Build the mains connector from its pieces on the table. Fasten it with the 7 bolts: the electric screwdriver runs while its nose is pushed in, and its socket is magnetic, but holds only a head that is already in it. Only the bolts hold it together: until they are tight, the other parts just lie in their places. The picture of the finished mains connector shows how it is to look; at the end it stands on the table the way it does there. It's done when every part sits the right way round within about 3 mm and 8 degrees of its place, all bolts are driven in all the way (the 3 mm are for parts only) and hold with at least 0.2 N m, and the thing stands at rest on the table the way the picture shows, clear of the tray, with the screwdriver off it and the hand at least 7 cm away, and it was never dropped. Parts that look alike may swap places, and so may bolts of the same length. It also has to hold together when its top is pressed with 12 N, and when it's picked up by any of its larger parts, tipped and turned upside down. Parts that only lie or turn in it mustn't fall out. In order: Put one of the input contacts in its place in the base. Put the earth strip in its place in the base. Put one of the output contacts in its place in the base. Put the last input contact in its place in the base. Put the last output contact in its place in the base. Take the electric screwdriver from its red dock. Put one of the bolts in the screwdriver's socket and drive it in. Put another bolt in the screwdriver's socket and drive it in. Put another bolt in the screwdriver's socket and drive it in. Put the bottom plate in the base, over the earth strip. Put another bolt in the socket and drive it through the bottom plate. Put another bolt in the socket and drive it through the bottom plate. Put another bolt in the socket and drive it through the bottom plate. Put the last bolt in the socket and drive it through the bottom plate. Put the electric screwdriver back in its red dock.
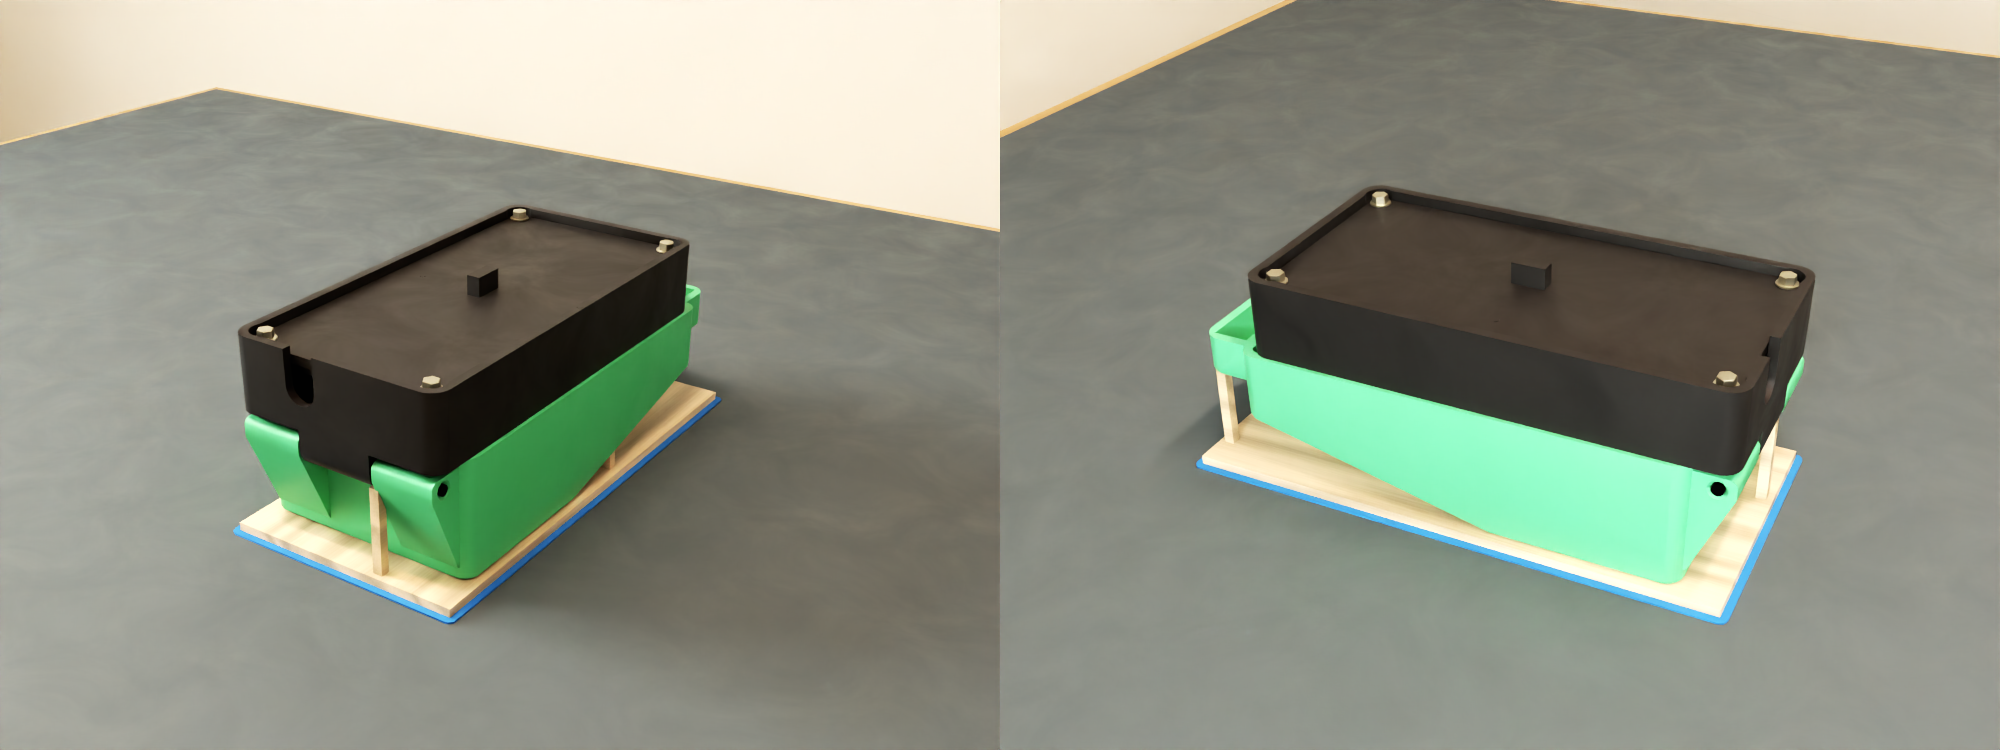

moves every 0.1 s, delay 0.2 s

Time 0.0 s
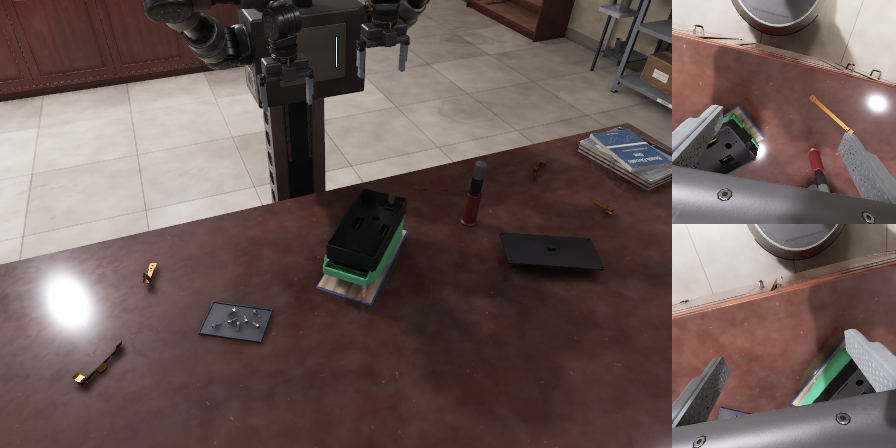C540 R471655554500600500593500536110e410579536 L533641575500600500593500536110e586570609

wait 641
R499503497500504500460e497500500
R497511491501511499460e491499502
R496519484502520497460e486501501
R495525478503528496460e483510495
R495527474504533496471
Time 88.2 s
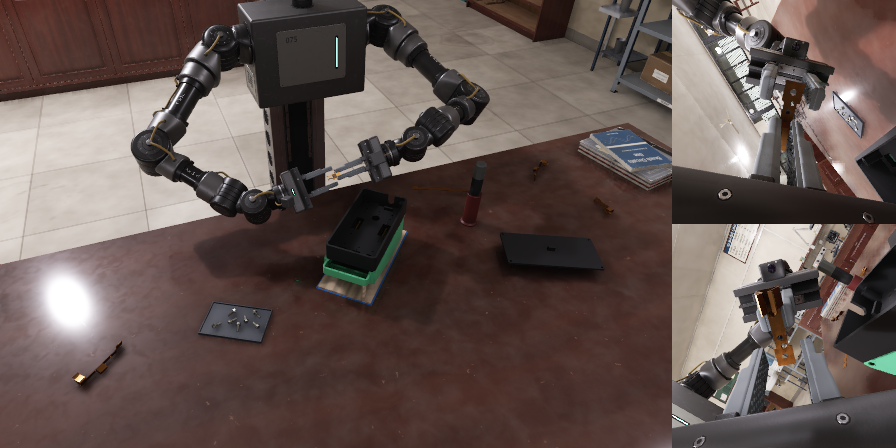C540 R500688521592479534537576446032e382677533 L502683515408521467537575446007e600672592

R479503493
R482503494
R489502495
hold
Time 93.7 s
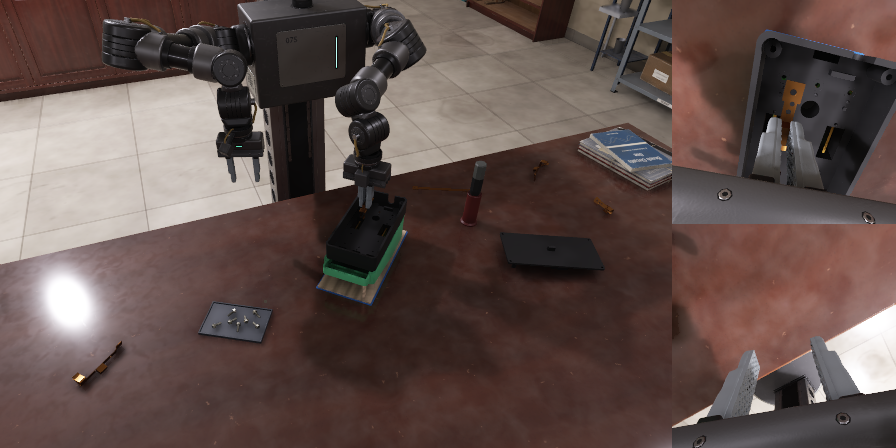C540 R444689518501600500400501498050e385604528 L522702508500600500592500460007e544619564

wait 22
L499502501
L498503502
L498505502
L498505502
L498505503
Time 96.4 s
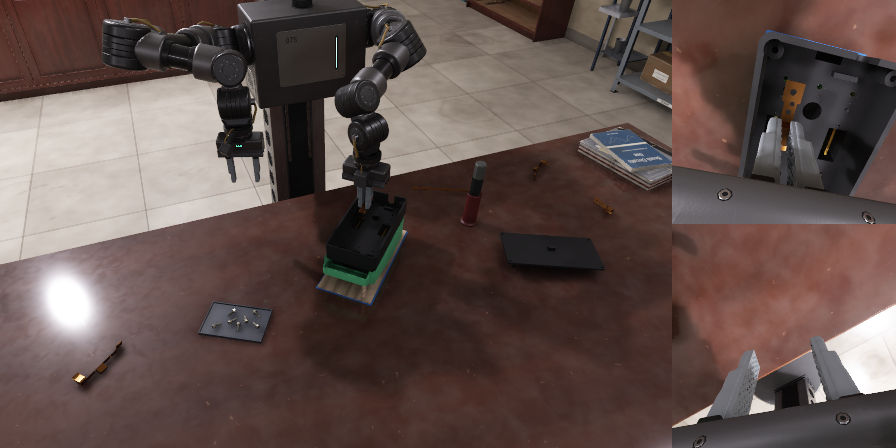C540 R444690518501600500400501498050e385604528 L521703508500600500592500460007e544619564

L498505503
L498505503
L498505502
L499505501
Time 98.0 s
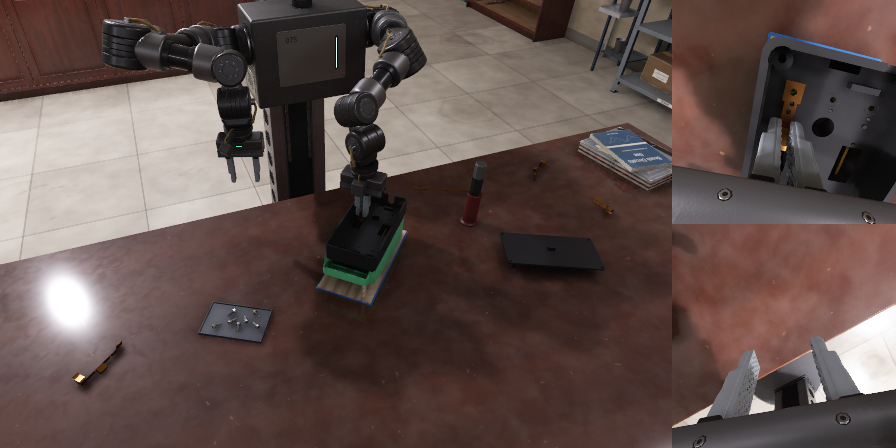C540 R444689518501600500400501498050e385604528 L520711509500600500592500460007e545624564

hold
hold
hold
hold
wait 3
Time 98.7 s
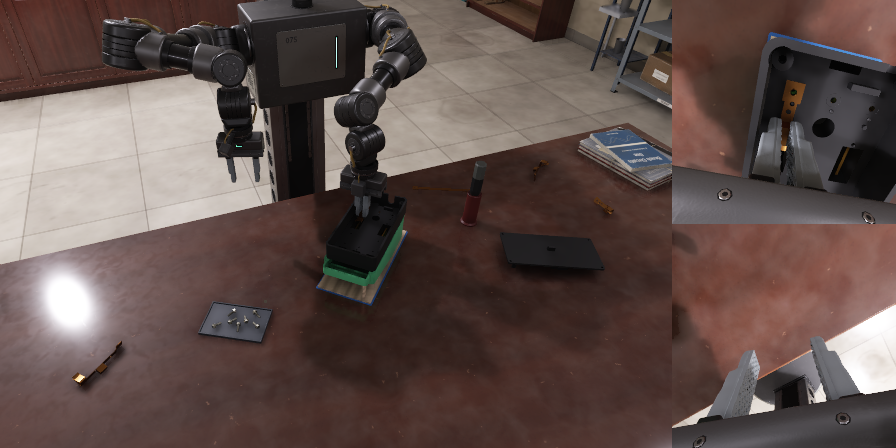C540 R444690518501600500400501498050e385604528 L520711509500600500592500460007e545624564

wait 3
L500500500500499500500
L500501499500498500500
L500501500500497500500
L500501502
L500500502500501500500
L499500500501503500500
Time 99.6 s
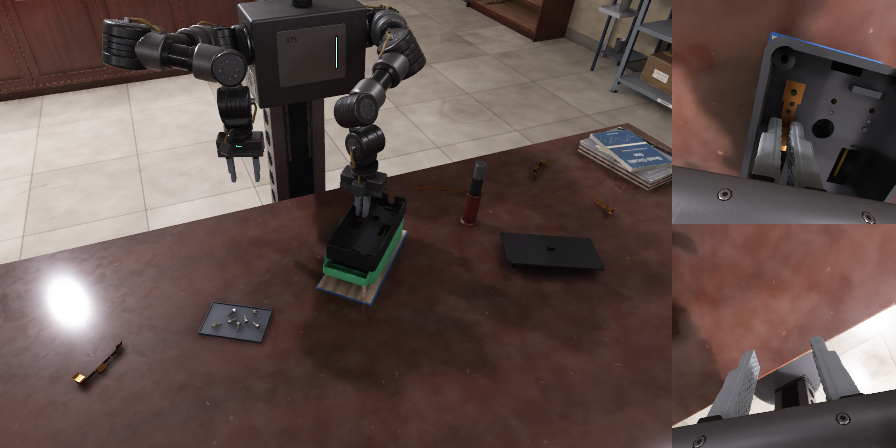C540 R444690518501600500400501498050e385604528 L520711509500600500593500462007e545624564

L500500500501504500500
L502500500500504500500
L502500500499502500500
L500500501500498500500
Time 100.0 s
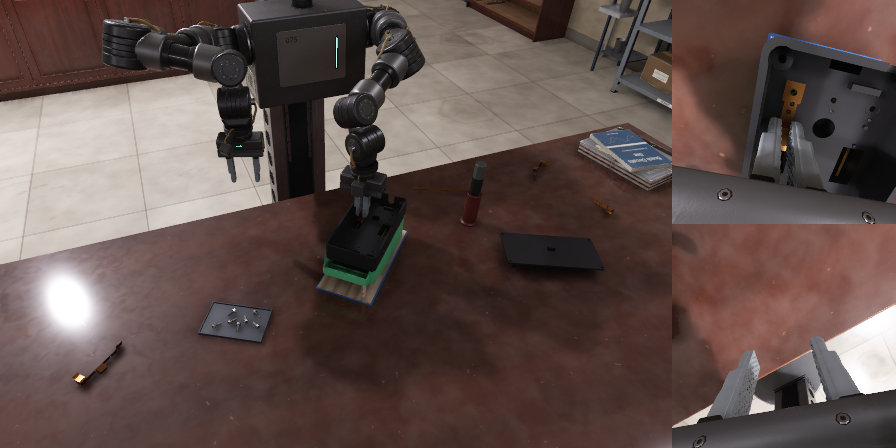C540 R444689518501600500400501498050e385604528 L520711509500600501591500459007e544624564

L500500500500496500500
L500500499500496500500
L501500499
L502501501500501499500
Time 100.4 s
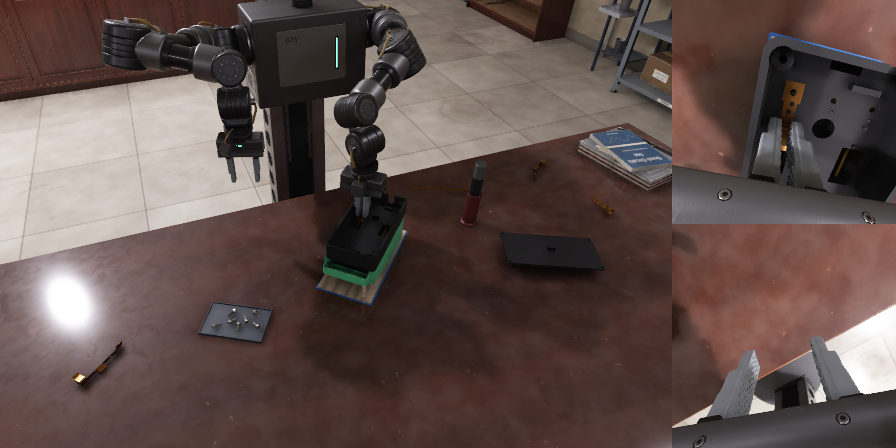C540 R444689518501600500400501498050e385604528 L520711509500600501592500462007e544625564

L501501502500503499500
L499501500500504500500
L498501499
L498500498500500500500
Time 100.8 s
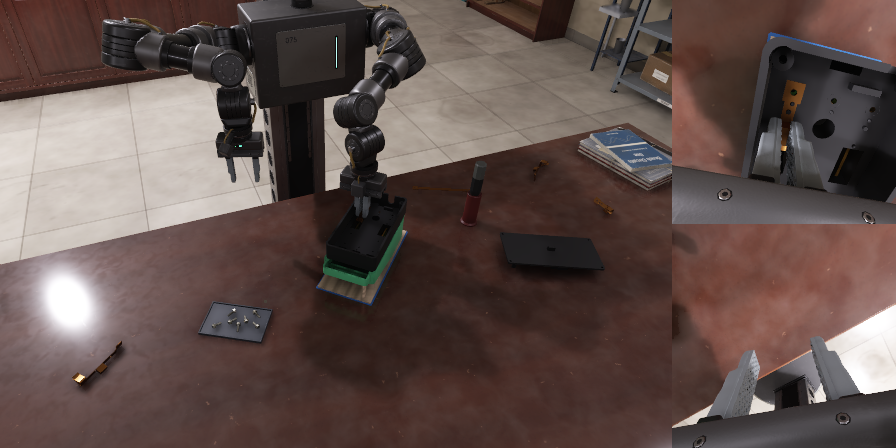C540 R444690518501600500400501498050e385604528 L520711509500600501591500459007e544624564

L499500498500499500500
hold
L499500498
hold
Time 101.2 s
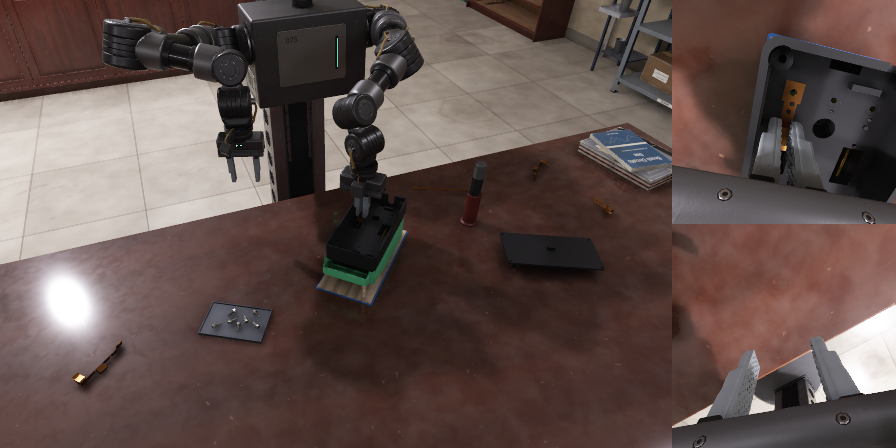C540 R444689518501600500400501498050e385604528 L520711509501600501592500460007e543625563

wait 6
L499500499
L499500500
hold
L499501500
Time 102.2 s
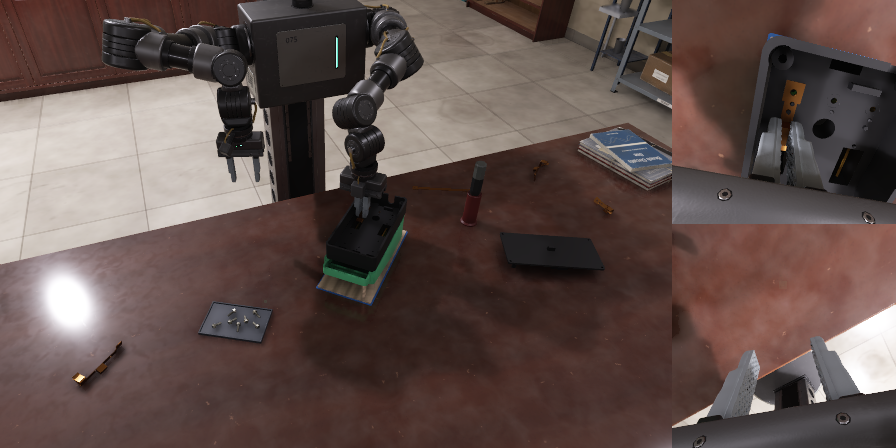C540 R444689518501600500400501498050e385604528 L520711509501600501592500460007e543625563

L499502500
hold
hold
L499503500
L499504500
L500500500
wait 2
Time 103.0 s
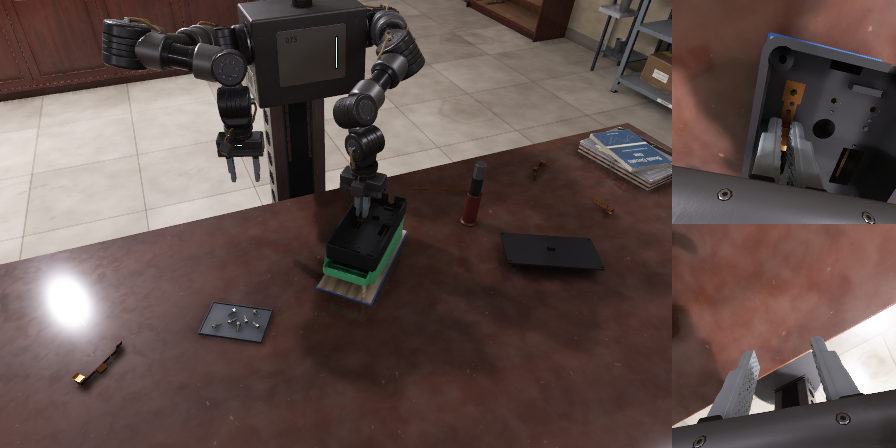C540 R444689519501600500400501498050e385604528 L520711509500600500592500460007e544625563

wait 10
L500500500500499500514
L500500500500499500507
hold
hold
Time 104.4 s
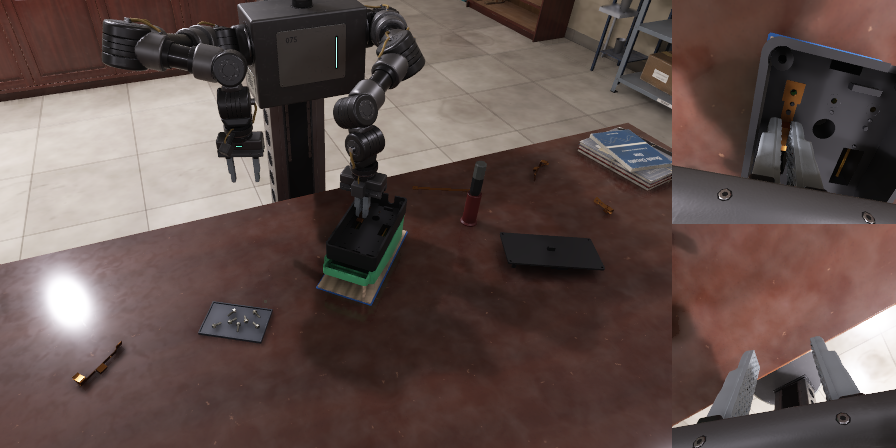C540 R444689518501600500400501498050e385604528 L520711509500600501592500461007e544625563

L499497501
L499492501
L499484500
L499477500
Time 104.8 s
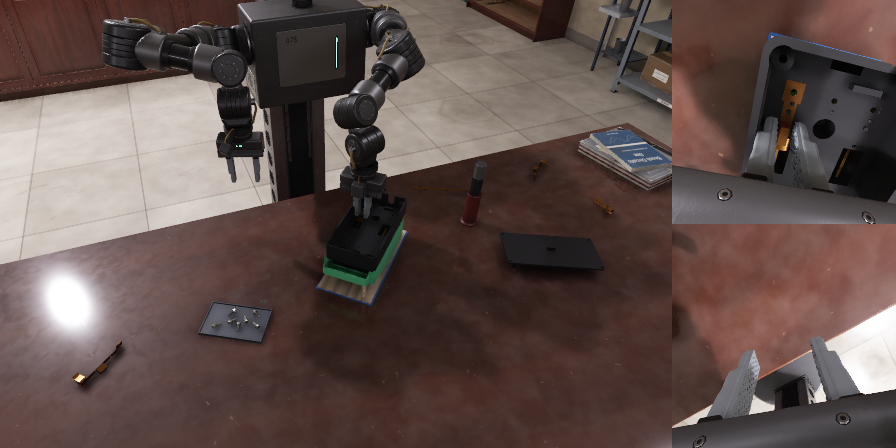C540 R444690518501600500400501498050e385604528 L520711509500600501592500461014e544624564

L500473500500501500536
L501475501e499479504
L501482501500500500500
hold
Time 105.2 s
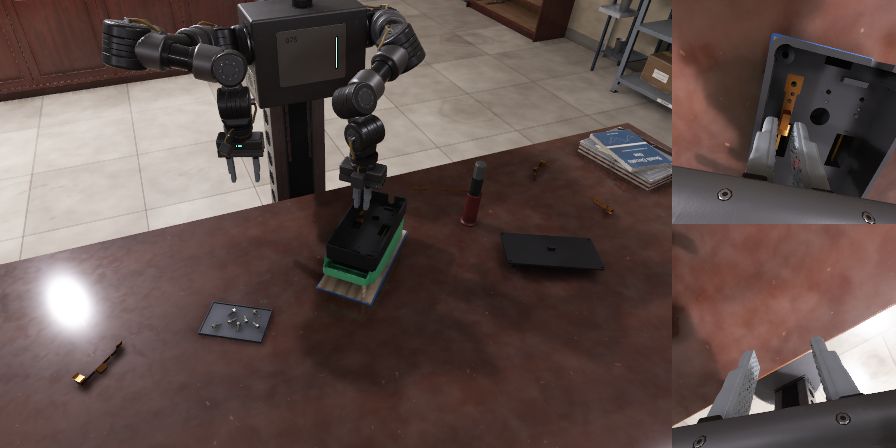C540 R444690518501600500400501498050e385604528 L519702509500600501592500460014e543617565

L500498500
hold
hold
hold
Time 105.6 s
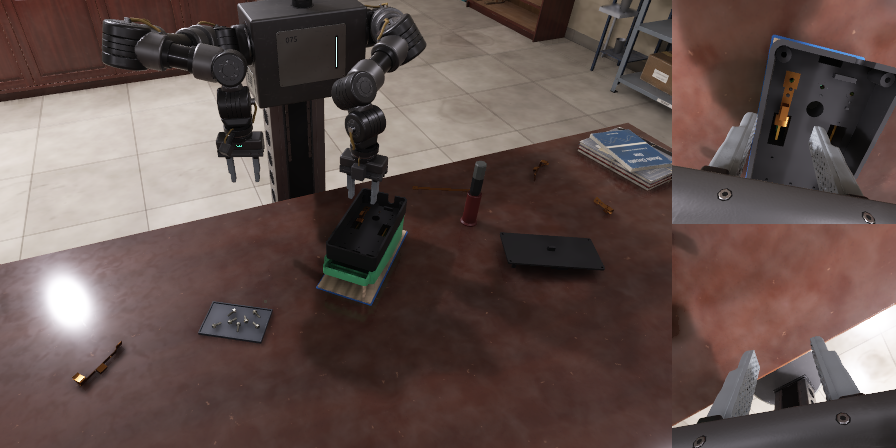C540 R444690518501600500400501498050e385604528 L520698509500600501592500460050e543615565

hold
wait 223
L502499502500501500500
L508496508500504500500
L516492515500508500500
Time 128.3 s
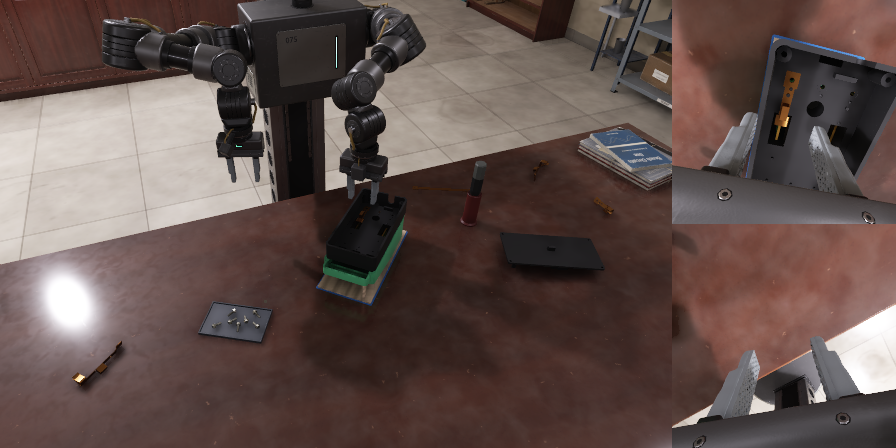C540 R444690518501600500400501498050e385604528 L519698509500600501592500460050e544615565

L526490525500515500500e544478512
L532491532500522500500
L535492535500527501500
L534492535500530501500
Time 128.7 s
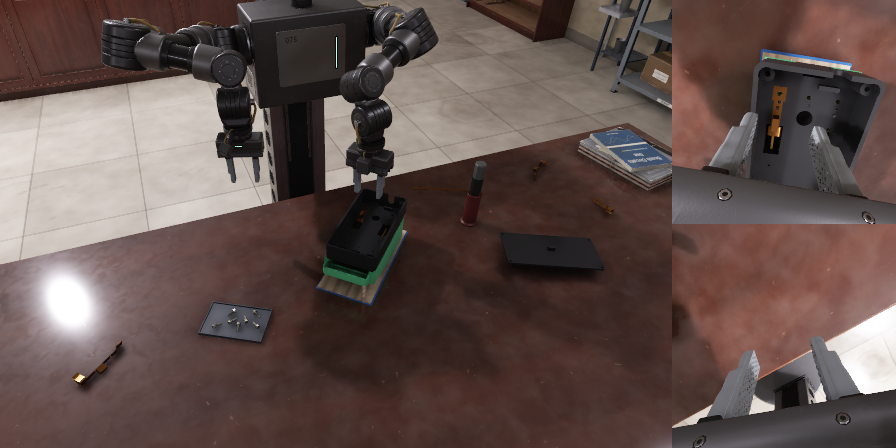C540 R444690518501600500400501498050e385604528 L527696516501600500585499447050e559608569

L534492534501532500500
L531492533501533500500
L531492532501534500500e533481525
L530492532501534500500
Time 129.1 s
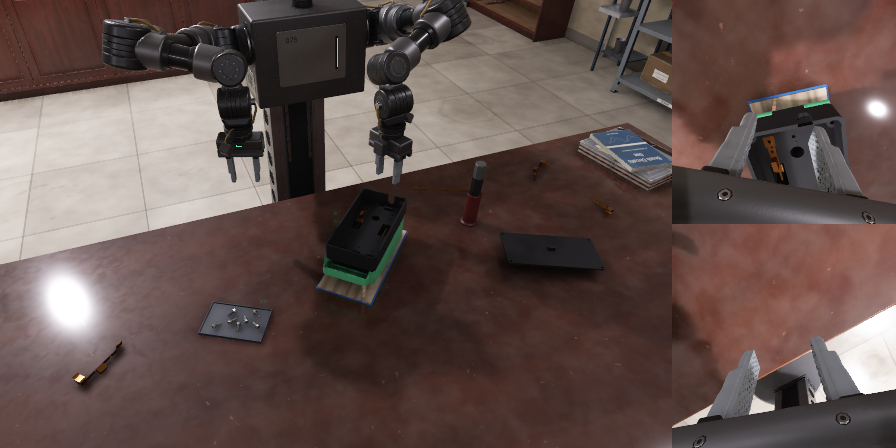C540 R444690518501600500400501498050e385604528 L540693530500600500556500417050e577601578

L532491531501534500500
L532491531500535500500
L532492530500535500500
L531493531500535500500e526487530
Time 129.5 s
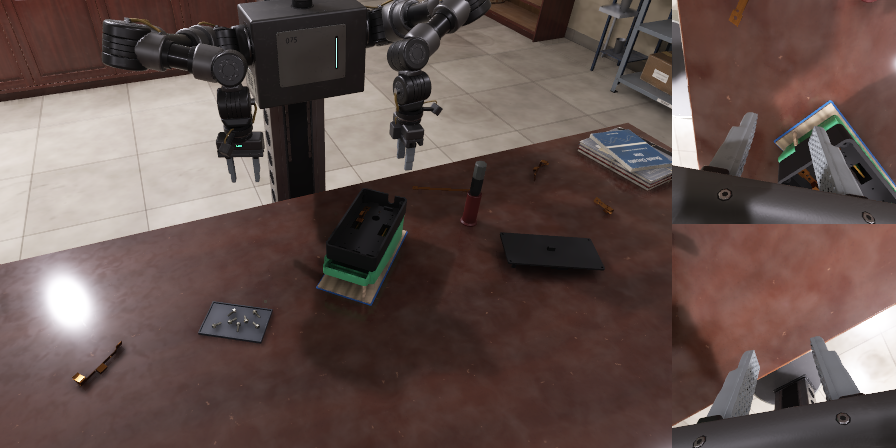C540 R444690518501600500400501498050e385604528 L553689542500600500512500401050e590595589

L531494531501533500500
L531493532501533500500
L532493533501532500500e529498535
L533492532500529500500
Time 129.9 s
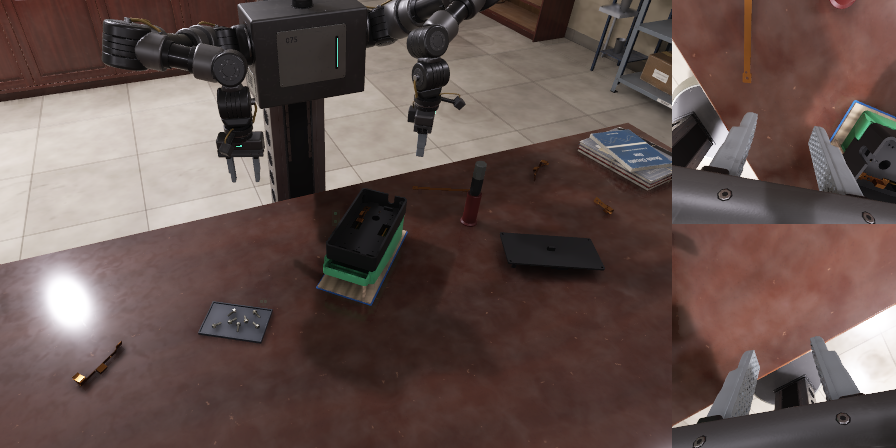C540 R444689518501600500400501498050e385604528 L565687555500600500465500406050e601590602

L532492530500524500500
L529492527500520500500
L522495522501515500500
L515496515501510499500
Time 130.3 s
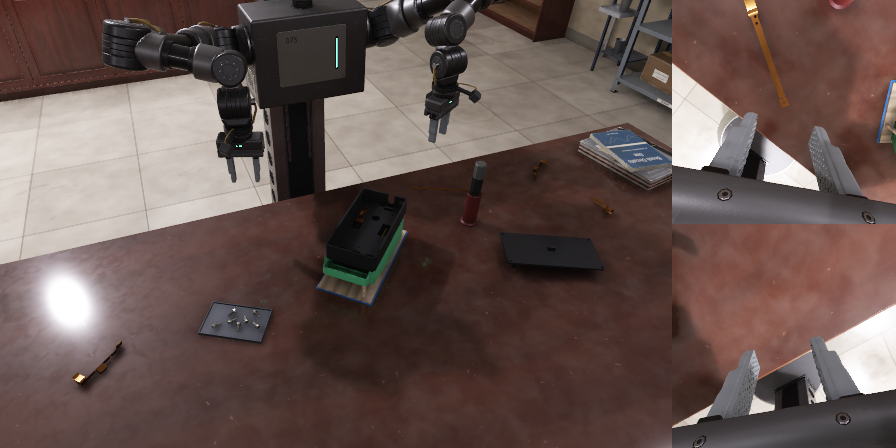C540 R444689518501600500400501498050e385604528 L578684567499600500433499426050e611590617

L508498508
L503499503500501500500
hold
hold
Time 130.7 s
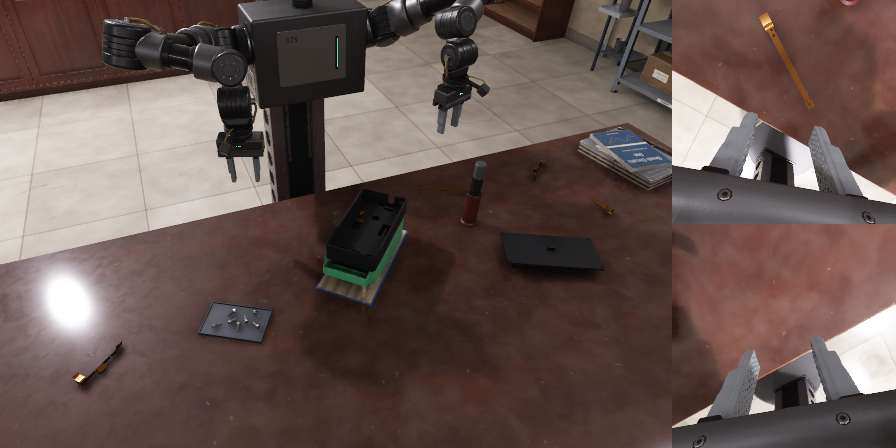C540 R444689518501600500400501498050e385604528 L583682573500600500424500435050e614590622

hold
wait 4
B500500501
R502500500 L501500502 B500500505
R506500499500499500500 L503500505500499500500 B500500512
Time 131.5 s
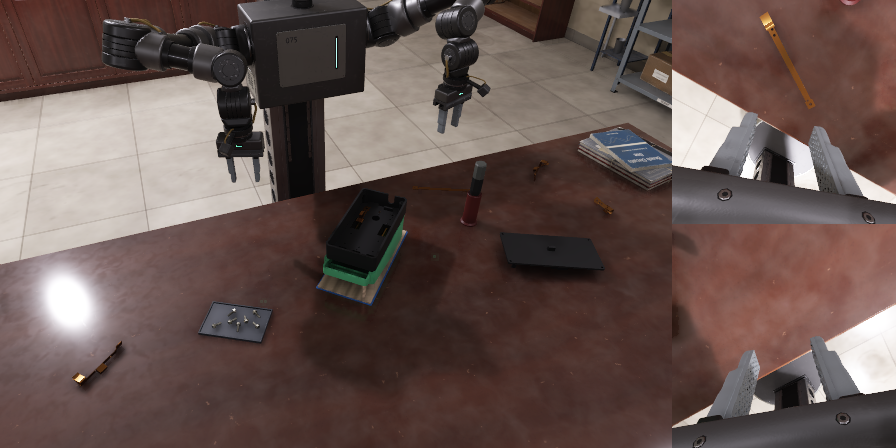C540 R444689518501600500400501498050e385604528 L583682573500600500424500435050e614590622

R511500498500497500500 L507500509500497500500 B500500520
R516499498500496500500 L509500513500496500500 B499500528
R518499498500497500500 L510500515500496500500 B499500535
R517499499500497500500 L509500515500497500500 B499500541
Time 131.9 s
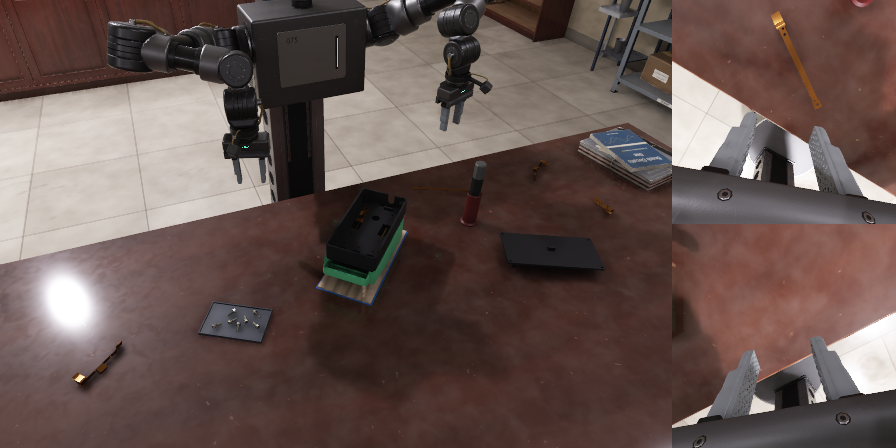C540 R452690517501600500400501492050e395604523 L588682579500600500429500430050e617591633

R515500499500497500500 L507500514500497500500 B499500546
R514500499500497500500 L506500513500497500500 B499500553
R514500500500497500500 L506500513500497500500 B499500559
R514500502499497500500 L505500514500497500500 B499500564
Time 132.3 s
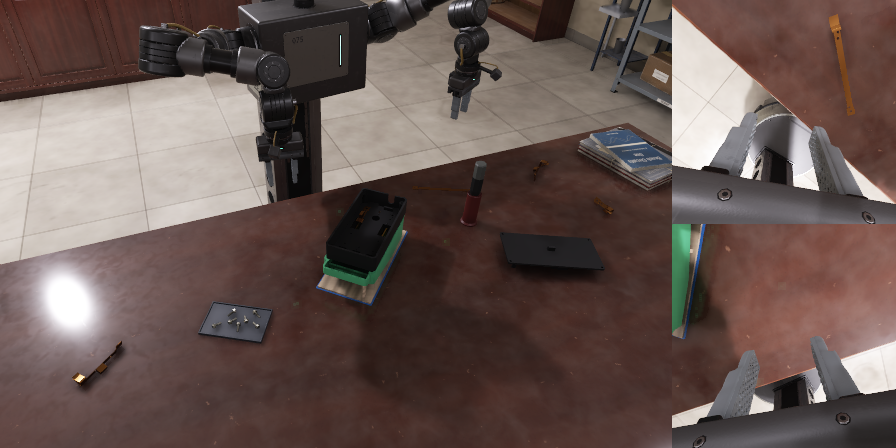C540 R474690516501600501403501475050e419604514 L598682600500600500441500419050e620592658

R514500502499497500500 L504500514500497500500 B499500568
R512499502500497500500 L502499512 B499500572
R510499502 L501500510500498500500 B498500576
R509500503500498500500 L501500510500498500500 B498500581
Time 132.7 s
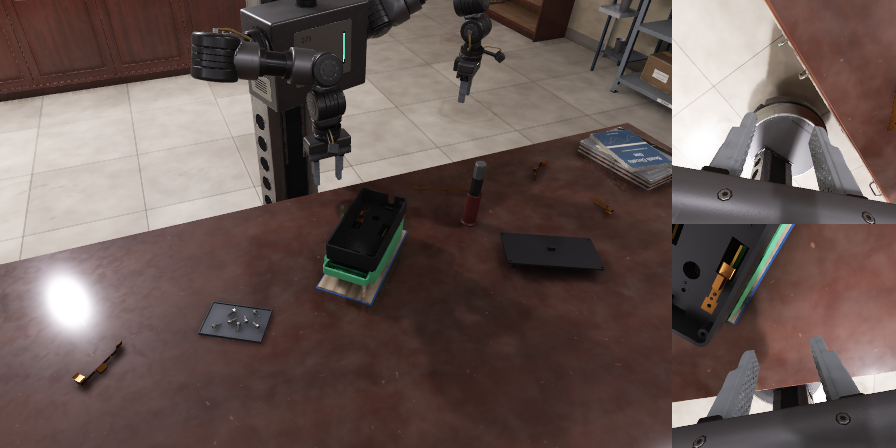C540 R505690520500600500411500454050e451604507 L606682630499600500461500408050e616594692

R509500504499498500500 L501500511500497499500 B498500584
R508499505499498500500 L500499510 B499500585
R506499503 L499500507500499500500 B499500587
R504500502500499500500 L498499504 B498500588
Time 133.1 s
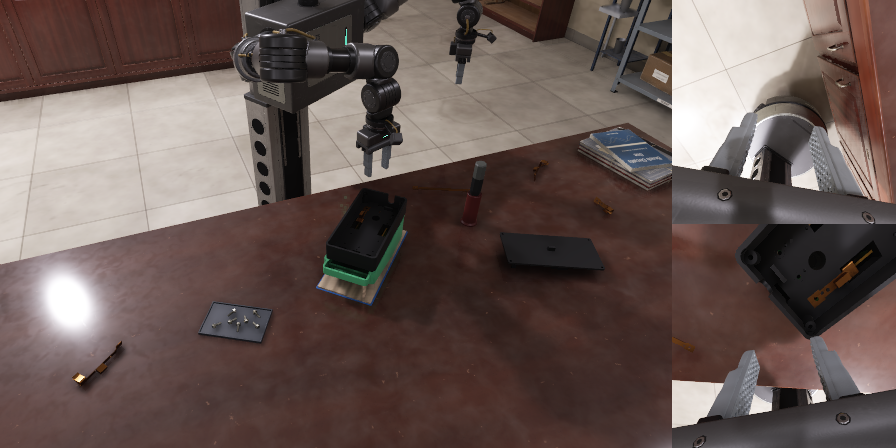C540 R538690534500600500426500433050e489603508 L606682666500600500487500401050e600595730

R502500502 L498499504500499500500 B498500590
R501500503500499499500 B498500590
B498500588
R499500499 L500500499 B498500587
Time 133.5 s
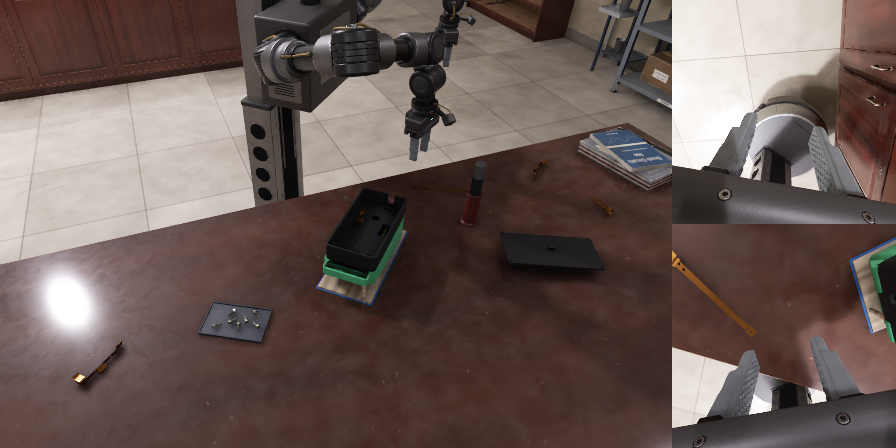C540 R566689556500600500447500415050e526603519 L597682702500600499513499401050e574596762

R498500497 L501500497 B499500586
R498500497500501500500 L501500497 B499500584
R498500496 L502500497500501500500 B498500581
R497500495500501500500 L503500496 B498500577
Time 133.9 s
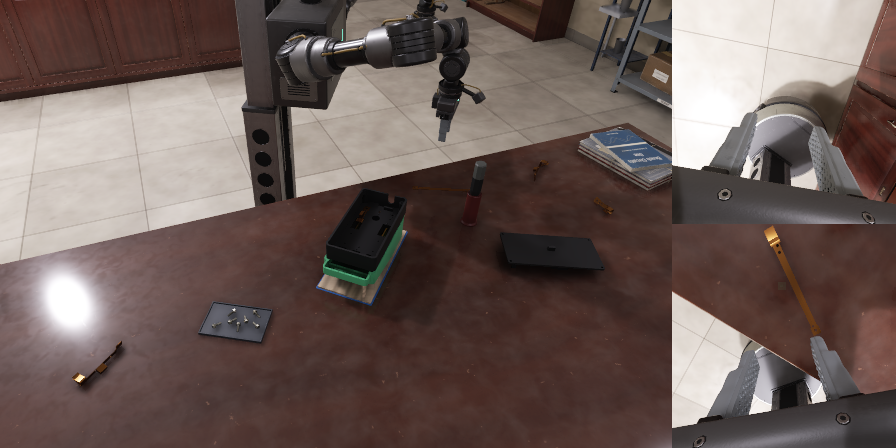C540 R586690582501600500470501405050e556603536 L580682731500600500538499407050e544595784

R496499493500502500500 L504499494500502500500 B499500572
R496500491e495497493 L506499492 B499500568
R497500490500502500500 L507500492500502501500 B499500563
R497500489500502500500 L508500493500502500500 B498500558
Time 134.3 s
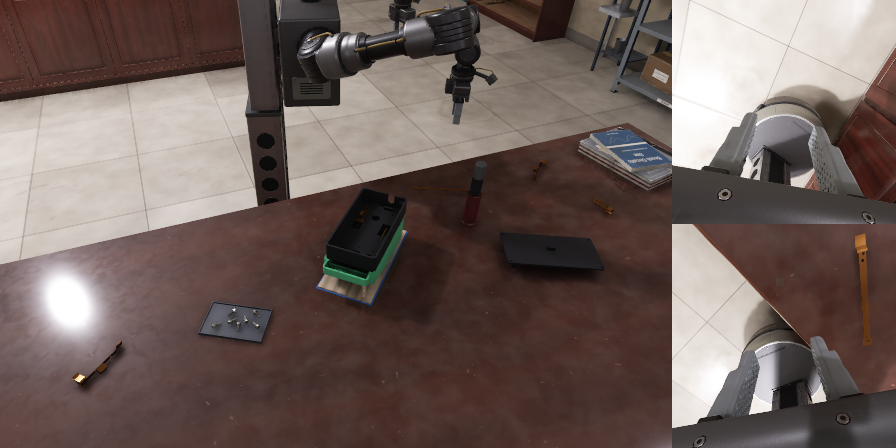C540 R597689607501600500489500401050e577603554 L561682752500600500555499417050e517595795

R496499489500503500500 L509499493500503500500 B499500552
R496500488500503500500 L509499492501503500500 B499500547
R497500487500503500500 L510500491500503500500 B499500539
R498501485500503501500 L513500491500503500500 B499500533
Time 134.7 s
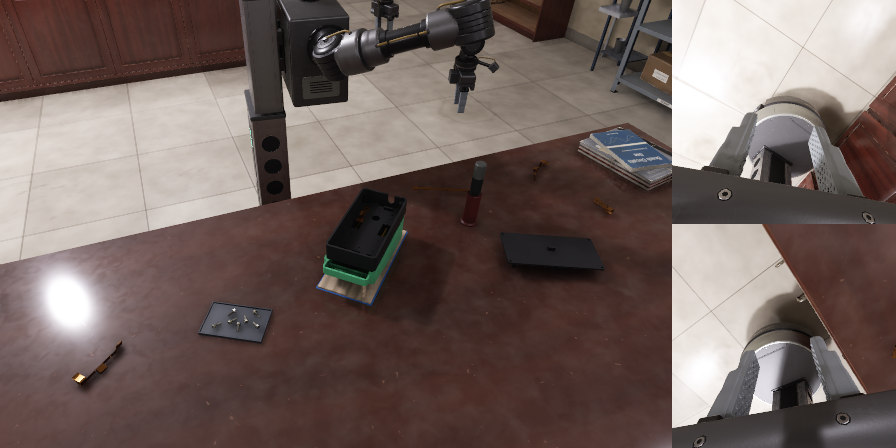C540 R602689624500600500502500400050e589603567 L547682763500600499566500425050e498594798

R497500484500503500500 L513500491500503500500 B500500526
R496500484500503500500 L513500491500503500500 B500500520
R497500484500503500500 L513500491500503500500 B500500512
R497500483500504500500 L514499490500504500500
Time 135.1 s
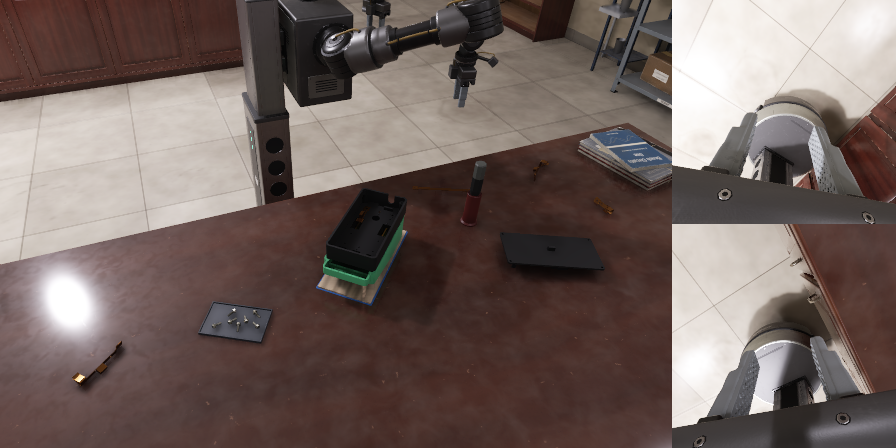C540 R603689630500600500507500400050e594604571 L541682766500600500569500428050e492593797

R497500484500504500500 L513499490500504500500e515494491 B509500500
R498500486 L511500492500503500500 B524500499
R501501492500501501500 L510501496 B541500499
R504503499500501501500 B550500499
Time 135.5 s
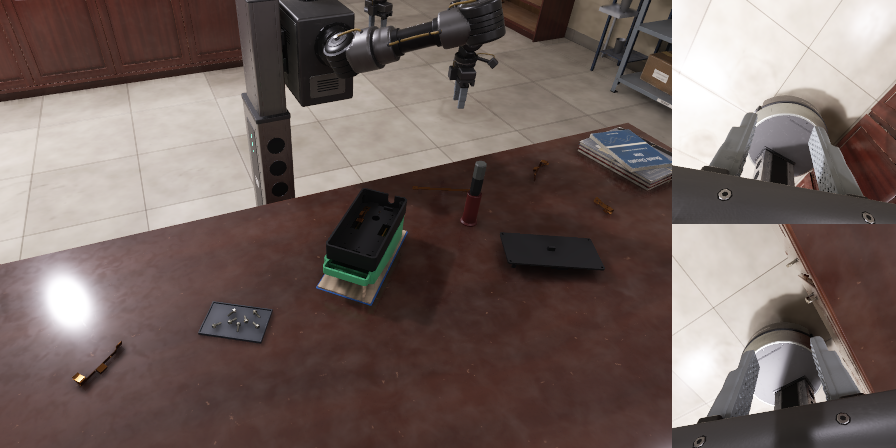C540 R603689626501600501504501400050e597604568 L546682764500600500567500426050e500591796

R503502501 L506503502 B552500499
R500500499 L501500500 B546500499
B534500499
B516500499
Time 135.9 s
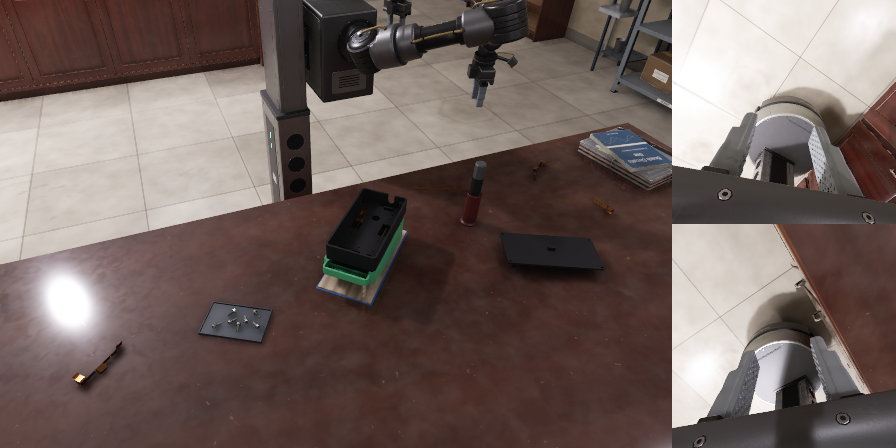C540 R623690632500600501502501400050e615605574 L568683772499600499566500425050e520591803

hold
R497498500 L496498500
hold
R501500502 L500501501
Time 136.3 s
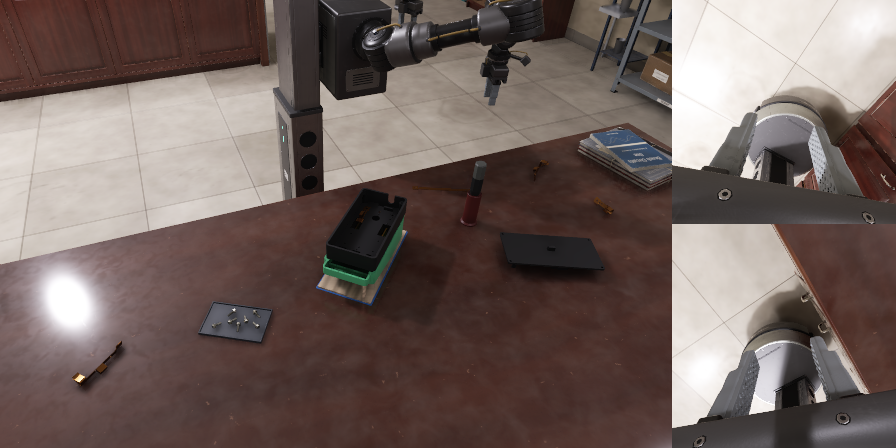C540 R628690634500600501502501400050e619605575 L574682773500600500566500425050e525591804

hold
hold
hold
R499500499
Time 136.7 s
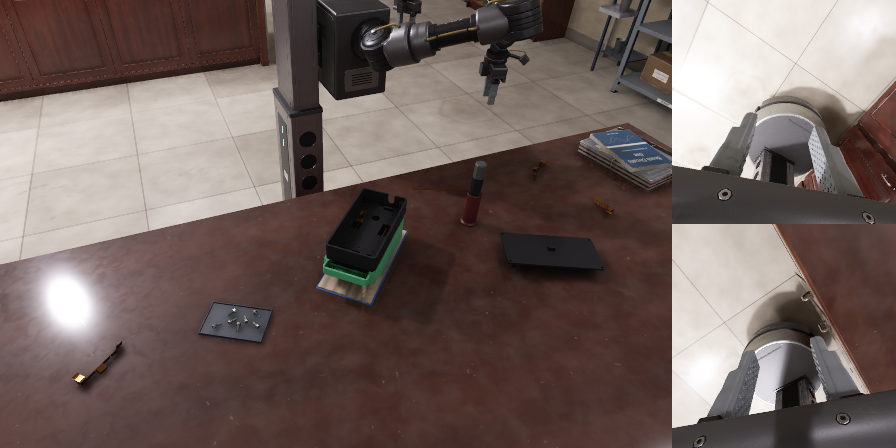C540 R628690634500600501502501400050e619605575 L574683773500600500566500425050e524591804

hold
hold
hold
hold
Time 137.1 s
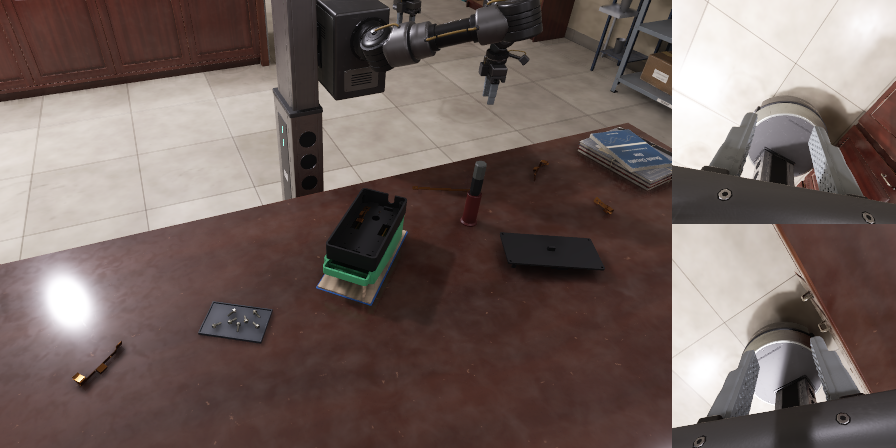C540 R628690634500600501502501400050e619605575 L573682773500600500566500425050e524591804

hold
hold
hold
R500500499 L501500499 B501500497
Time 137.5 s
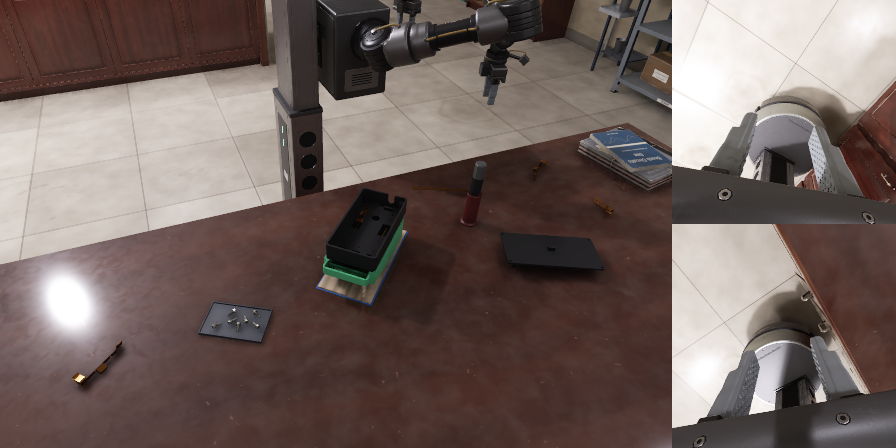C540 R628690634500600501502501400050e619605575 L573682773500600500566500425050e524591804

R499500496500501500500 L503500497500501500500 B502500490
R498500490500502500500 L508500494500502500500 B503500481
R497500484500503500500 L513500490500503500500 B505500472
R495500481500504500500 L515499487500504500500 B506500463
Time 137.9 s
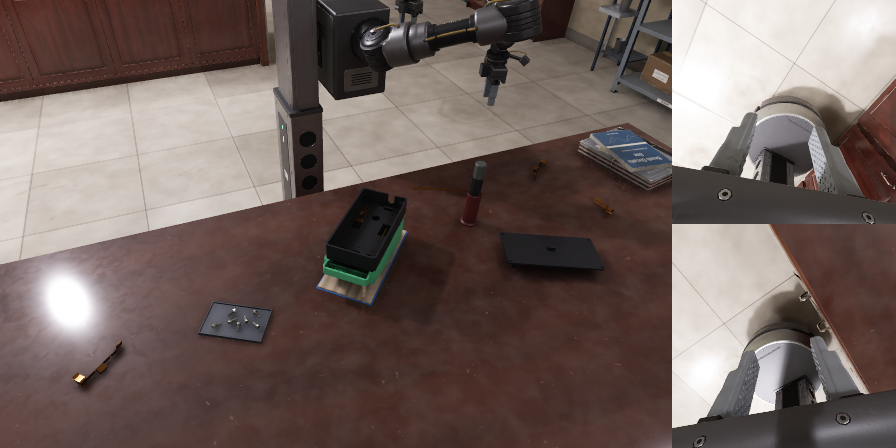C540 R627689630500600501498501400050e617605571 L578682771500600499563500423050e530591803

R495500481500504500500 L515500487500504500500 B508500455
R493500482500504500500 L515500487500504500500 B509500448
R493500483500504500500 L513500487500504500500 B511499442
R492500484500504500500 L512500487500504500500 B512499435
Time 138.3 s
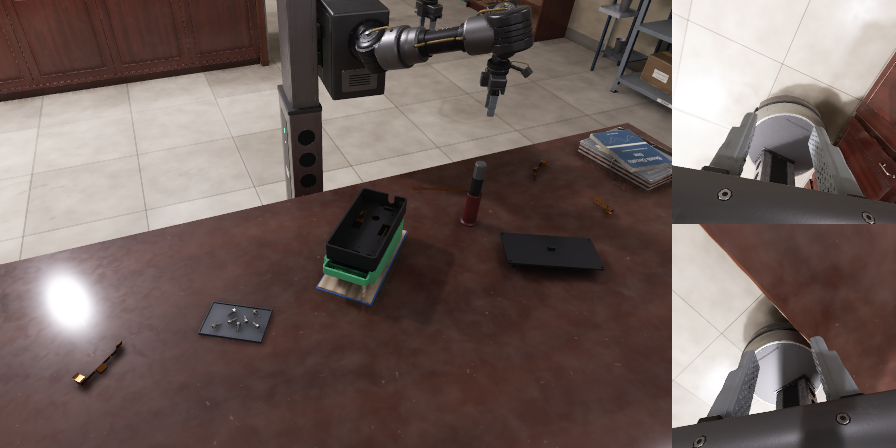C540 R623689608501600501481501402050e604606551 L599682755500600499549500413050e555590794

R492500485500504500500 L510500487500504500500 B513499429
R492500487500503500500 L508499487500503500500 B513499424
R492500490500503500500 L506499489500503500500 B514499421
R492500492 L504499491 B515499417
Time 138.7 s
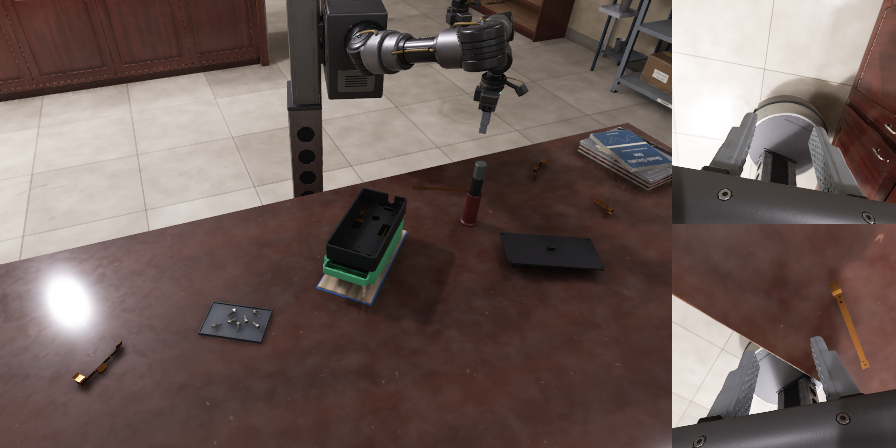C540 R610690580501600500457501410050e579608528 L623682729499600500526500403050e589590776

R494500494500502500500 L503500492500502499500 B515499415
R495500495 L502500493 B515499414
R495499497 L501500495500501500500 B516499412
R496500498500501500500 L500500497 B516499413
